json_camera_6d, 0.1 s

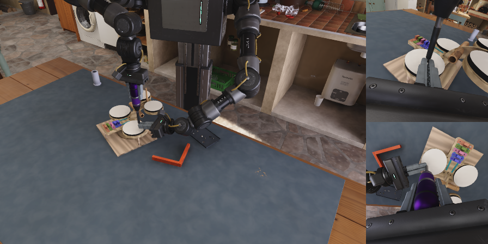R -196 -109 1054, -1 78 62, -95 -20 24, 35. L -186 15 1144, -92 -3 40, 34 -58 74, 2. Camera 823, 0 -78 -62
{"right": {"position": [-0.196, -0.109, 1.054], "rotation": [-0.315, 0.589, -0.744, -0.949, -0.200, 0.243], "gripper": 0.035}, "left": {"position": [-0.186, 0.015, 1.144], "rotation": [-0.213, -0.813, -0.542, 0.340, -0.582, 0.739], "gripper": 0.002}}

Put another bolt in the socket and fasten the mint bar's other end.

{"right": {"position": [-0.196, -0.109, 1.055], "rotation": [-0.093, 0.619, -0.780, -0.996, -0.063, 0.069], "gripper": 0.025}, "left": {"position": [-0.186, 0.014, 1.144], "rotation": [-0.210, -0.814, -0.542, 0.341, -0.580, 0.740], "gripper": 0.005}}
